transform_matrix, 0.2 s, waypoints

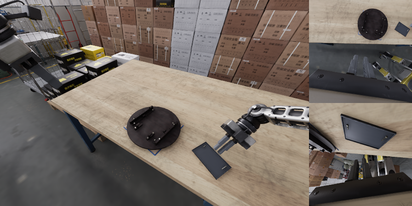R 320 -337 97, -17 73 -66, -75 -53 -39, 11. L 475 186 395, 19 -27 -94, -83 -56 0, 17. Base. Head -13 40. Camera 123 -19 567, 75 -17 -64, -22 -97 0
right matrix: 0.638 -0.751 -0.171 0.320 -0.429 -0.532 0.730 -0.337 -0.639 -0.392 -0.661 0.097; gripper: 0.011
left matrix: 0.531 -0.826 0.190 0.475 -0.780 -0.563 -0.273 0.186 0.332 -0.003 -0.943 0.395; gripper: 0.017
base: 0.000 0.000 0.000
head: -0.225 0.698

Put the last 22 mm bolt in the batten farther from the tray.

right matrix: 0.504 -0.845 -0.177 0.307 -0.494 -0.450 0.744 -0.351 -0.709 -0.288 -0.644 0.094
left matrix: 0.530 -0.827 0.188 0.475 -0.780 -0.562 -0.274 0.186 0.332 -0.002 -0.943 0.395
